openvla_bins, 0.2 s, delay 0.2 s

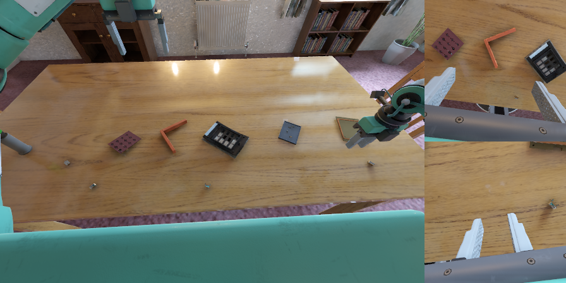R 505 9 569, 0 58 81, 100 -7 5, 36. L -191 -260 455, 0 58 81, 100 -4 3, 110. Base. Head -3 54. Camera 580, 0 -58 -81

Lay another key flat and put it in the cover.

160 140 129 128 122 118 83 128 128 128 128 128 128 255 128 128 128 128 128
